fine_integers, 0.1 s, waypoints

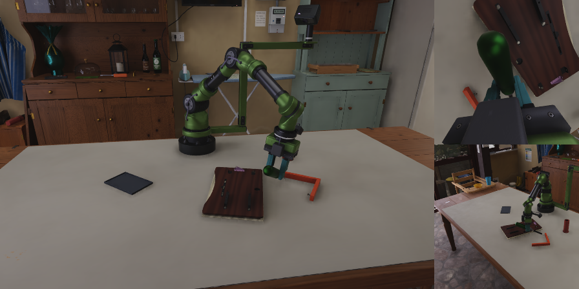R 446 217 80, -9 -12 -99, -64 -75 15, 33. Camera 1257 -93 507, -92 14 -36, 15 99 0
44620,21703,8048,28148,-10391,-602,3273

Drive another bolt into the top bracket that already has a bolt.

44427,21982,7282,28160,-10363,-550,0
